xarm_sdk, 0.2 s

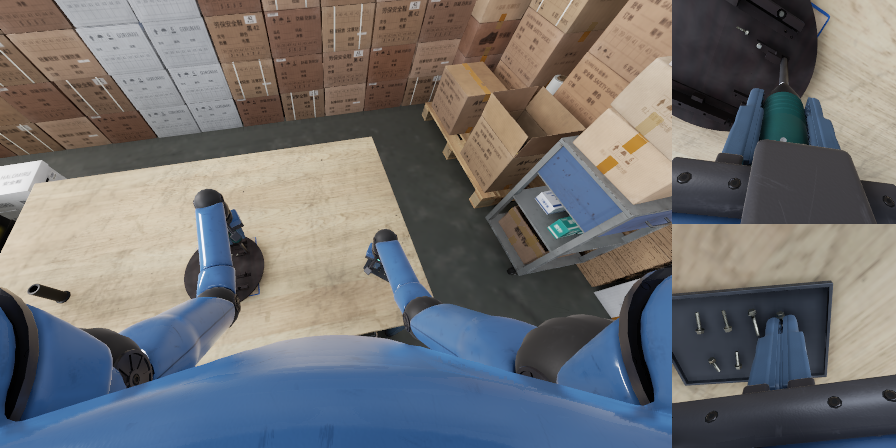R 470 -173 15, 2 -1 -100, 43 90 0, 2. L 525 351 168, 1 0 -100, 50 -87 0, 36. Base. Camera 96 -2 993, 50 -1 -87, -2 -100 0
right.set_servo_cartesian([469.7, -172.7, 15.2, 179.9, 0.9, 154.4])
right.set_gripper_position(16)
left.set_servo_cartesian([524.5, 351.5, 168.5, 179.8, -0.2, 29.9])
left.set_gripper_position(329)
base.move(0.0, 0.0, 0.0)

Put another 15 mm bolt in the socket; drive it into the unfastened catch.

right.set_servo_cartesian([469.8, -172.4, 13.9, 179.9, 1.0, 154.4])
right.set_gripper_position(2)
left.set_servo_cartesian([523.5, 351.5, 165.8, 180.0, 0.1, 29.9])
left.set_gripper_position(241)
base.move(0.1, 0.2, 0.0)
